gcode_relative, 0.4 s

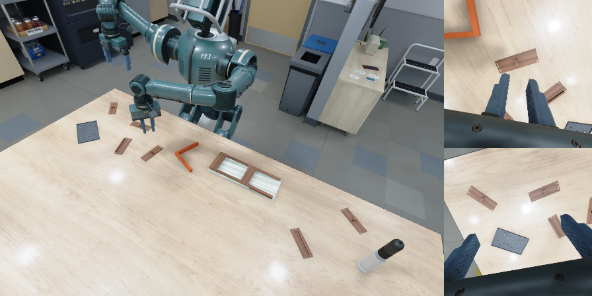R 291 -298 1072, 0 0 -100, 0 100 0, 110. L 447 -8 934, 0 0 -100, 79 -62 0, 24. Base. Camera 977 576 1612, -64 -29 -71, -49 87 9

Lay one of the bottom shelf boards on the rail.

T2 G91 G1 X-8.3 Y-15.0 Z-78.5 A-0.2 B0.0 C23.5 S23.9
